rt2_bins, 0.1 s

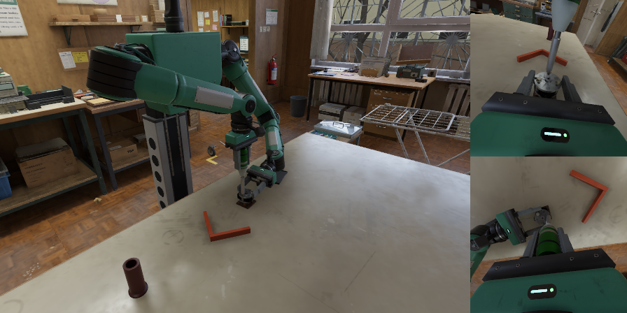R 480 -79 180, 1 0 -100, 0 -100 0, 37. L 479 -51 53, 9 -98 -19, -100 -9 0, 56. Base. Camera 1014 -663 602, -62 64 -45, 72 69 -2

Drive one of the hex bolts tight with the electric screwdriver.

0 128 128 128 128 128 128 192 128 128 128 128 128 128 148 128 128 128
